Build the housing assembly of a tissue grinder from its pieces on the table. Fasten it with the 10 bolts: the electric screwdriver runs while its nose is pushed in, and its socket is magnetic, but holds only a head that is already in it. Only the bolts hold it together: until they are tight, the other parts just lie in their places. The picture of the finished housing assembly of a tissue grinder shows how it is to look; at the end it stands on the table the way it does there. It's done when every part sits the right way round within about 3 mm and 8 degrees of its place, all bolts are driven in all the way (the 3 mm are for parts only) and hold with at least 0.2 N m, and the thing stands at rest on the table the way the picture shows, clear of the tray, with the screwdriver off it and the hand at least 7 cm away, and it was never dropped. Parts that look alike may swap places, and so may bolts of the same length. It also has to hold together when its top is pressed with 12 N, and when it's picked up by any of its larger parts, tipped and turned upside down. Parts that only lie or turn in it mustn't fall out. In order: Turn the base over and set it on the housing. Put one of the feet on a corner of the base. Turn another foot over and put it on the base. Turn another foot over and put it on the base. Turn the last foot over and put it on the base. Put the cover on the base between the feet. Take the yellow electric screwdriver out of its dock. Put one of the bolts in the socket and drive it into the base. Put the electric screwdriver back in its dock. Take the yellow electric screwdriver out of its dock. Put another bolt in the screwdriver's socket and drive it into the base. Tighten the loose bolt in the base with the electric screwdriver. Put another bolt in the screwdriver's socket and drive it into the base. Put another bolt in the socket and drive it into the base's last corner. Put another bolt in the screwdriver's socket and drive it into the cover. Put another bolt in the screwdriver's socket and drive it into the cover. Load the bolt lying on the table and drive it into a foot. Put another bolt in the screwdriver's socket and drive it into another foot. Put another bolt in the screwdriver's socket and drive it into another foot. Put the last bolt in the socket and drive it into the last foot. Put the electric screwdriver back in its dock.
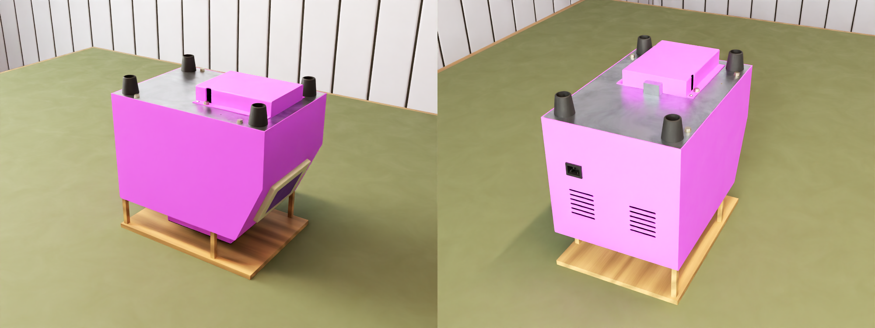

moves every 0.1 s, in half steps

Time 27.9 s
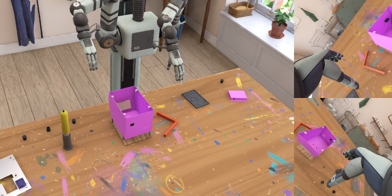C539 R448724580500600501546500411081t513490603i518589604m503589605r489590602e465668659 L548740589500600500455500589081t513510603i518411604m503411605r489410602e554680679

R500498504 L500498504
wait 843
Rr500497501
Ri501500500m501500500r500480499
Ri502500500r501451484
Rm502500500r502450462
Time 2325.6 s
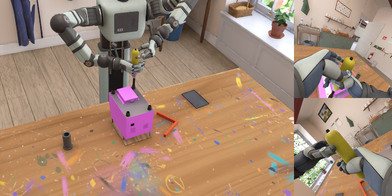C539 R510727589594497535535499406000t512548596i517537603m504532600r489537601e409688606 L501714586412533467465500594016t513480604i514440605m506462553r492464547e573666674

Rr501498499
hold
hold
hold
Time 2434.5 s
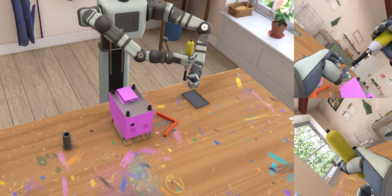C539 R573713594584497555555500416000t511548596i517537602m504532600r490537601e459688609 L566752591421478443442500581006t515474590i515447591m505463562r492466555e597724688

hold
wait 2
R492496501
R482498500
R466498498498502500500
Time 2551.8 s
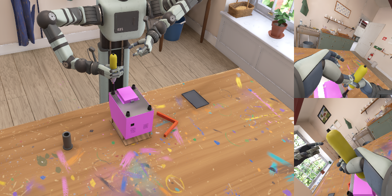C539 R485727576594498535535498406000t511548596i517536602m504532600r490537601e391689614 L496705580412534467465500594034t512493604i512428605m506464563r492466555e573668671

hold
hold
Rr501499500
hold
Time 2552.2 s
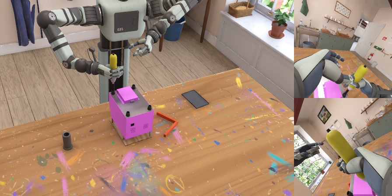C539 R485727576594498535535498406000t511548596i517536602m504532600r490536601e391689614 L496705580412534467465500594034t512493604i512428605m506464563r492466555e573668671

hold
Rr500498499
hold
hold
hold
hold
hold
hold
hold
hold
hold
hold
hold
hold
hold
hold
hold
hold
hold
hold
hold
hold
hold
hold
hold
Rt505515491
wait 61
Rt504515491r501497499
hold
hold
hold
hold
hold
hold
hold
hold
hold
hold
hold
hold
hold
hold
hold
hold
hold
hold
hold
hold
hold
hold
hold
hold
hold
hold
hold
hold
hold
hold
hold
hold
hold
hold
hold
R500496504
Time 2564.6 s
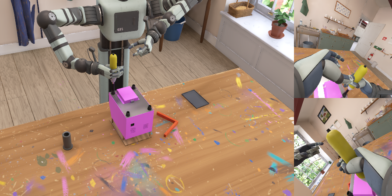C539 R485727576594498535535498406000t511548596i517536602m504532600r490536601e391689614 L496705580412534467465500594034t512493604i512428605m506464563r492466555e573668671

R500490502
R500486502
R500482504
R500480504
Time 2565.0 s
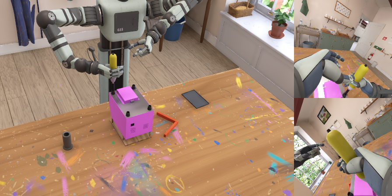C539 R485725576594497535535499406000t511548596i517536602m504532600r490536601e390688614 L496705580412534467465500594034t512493604i512428605m506464563r492466555e573668671

hold
hold
hold
hold
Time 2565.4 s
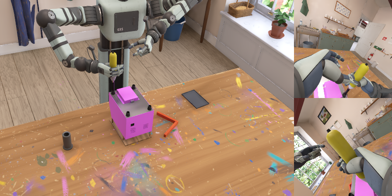C539 R485724576594497535535498406000t511548596i517536602m504532600r490536601e390687615 L496705580412534467465500594034t512493604i512428605m506464563r492466555e573668671

hold
hold
hold
hold
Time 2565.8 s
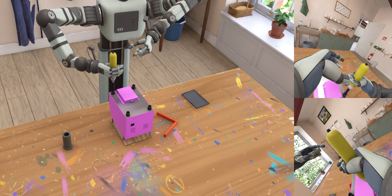C539 R485725576594497535535499406000t511548596i517536602m504532600r490536601e390687615 L496705580412534467465500594034t512493604i512428605m506464563r492466555e573668671

hold
hold
hold
L502498504
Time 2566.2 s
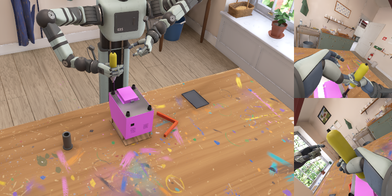C539 R485725576594497535535499406000t511548596i517536602m504532600r490536601e390687615 L496705580412534467465500594034t512493604i512428605m506464563r492466555e573668671

R500494504 L508502503
R500490504 L517506504
R500482504 L529512507498498502500
R500478504 L543518509
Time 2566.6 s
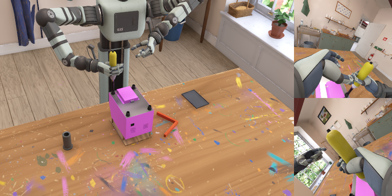C539 R484723576594497535535499406000t511548596i517536602m504532600r490536601e390686615 L499706580412533466464500593034t512493604i512428605m506464563r492466555e576670672

R502474504 L555524510498496504500e540536516
R502474504 L566530511499496506500
R502480504 L574534512497496506500
R500488504 L578536514496496504500
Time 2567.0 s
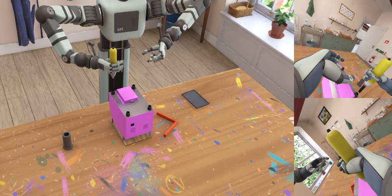C539 R485719576594497535535499406000t511548596i517536602m504532600r490536601e389684617 L513713582412529463461500592034t512493604i512428605m506464563r492466555e585678677

R500492504 L576536514498496504500
L576534512498496504500
L572538510497496506500
L565546509497496506500
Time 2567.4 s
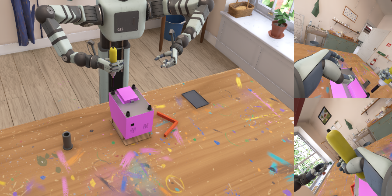C539 R485718576594497535535499406000t511548596i517536602m504532600r490536601e389683617 L531722584412525459458500591034t512493604i512428605m506464563r492466555e593686684

L555552504497496506500
L546560501497498506500
L538568498497500508500
L528574495497500508500
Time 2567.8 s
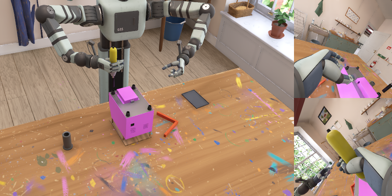C539 R485718576594497535535499406000t511548596i517536602m504532600r490536601e389683617 L541736583411519458457500590034t512493604i512428605m506464563r492466555e596696685

L521580494495500509500
L519580494495500509500
L522578496497498508500
L520572496497498506500
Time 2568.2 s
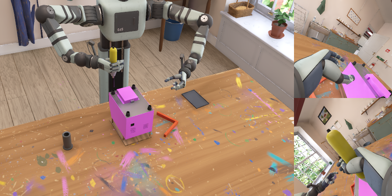C539 R485718576594497535535499406000t511548596i517536602m504532600r490536601e389683617 L545753581411513457457500590034t512493604i512428605m506464563r492466555e594709680

L516562496497500506500
L512550497497500506500
Ri498485491 L510536497
L506522499498500502500
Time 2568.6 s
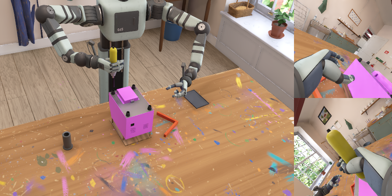C539 R485718576594497535535499406000t511548596i517536602m504532600r490536601e389683617 L548763580410509457457500590034t512493604i512428605m506464563r492466555e592719676

L504510502
Ri498486492
hold
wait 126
R498492502 L503496506
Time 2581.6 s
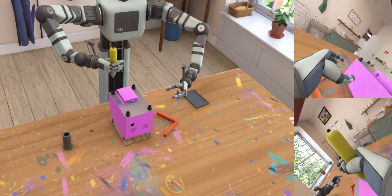C539 R485718576594497535535499406000t511548596i517536602m504532600r490536601e389683617 L548764580410509457457500590034t512493604i512428605m506464563r492466555e591721676

R496486500 L509494509500500498500
R489482495498506502500 L524488516502502496500
R476480486498510502500 L539480522505506491500
R461488474500516500500 L549474529505506487500
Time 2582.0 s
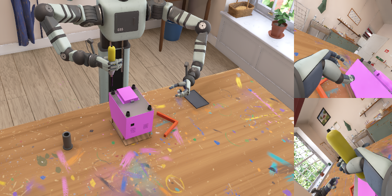C539 R482715574595498532532498405000t511548596i517536602m504532600r490536601e387682620 L553762583410512459459500591034t512493604i512429605m506464563r492466555e594717679

R448504461500522500500 L558472534504508485500e523464542
R437520455500524502500e473526513 L562470538506508485500
R435530453498526502500 L564468537506508483500
R432540451500526502500 L563470540506508483500
